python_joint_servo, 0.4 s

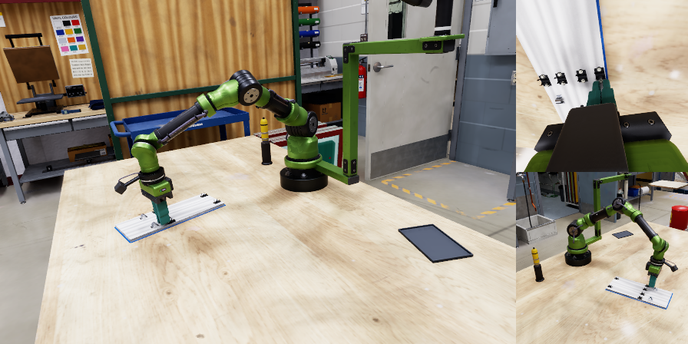R joints -29 56 -39 74 10 77 130, 510 53 30, -6 -5 -100, -29 96 -3, 6. Camera 621 1013 473, -38 -86 -33, -90 43 -8
arm.servo_j([-0.512, 0.976, -0.680, 1.293, 0.178, 1.339, 2.268])
arm.gripper.move(0.006)

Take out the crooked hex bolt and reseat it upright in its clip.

arm.servo_j([-0.510, 0.980, -0.674, 1.295, 0.181, 1.328, 2.257])
arm.gripper.move(0.000)
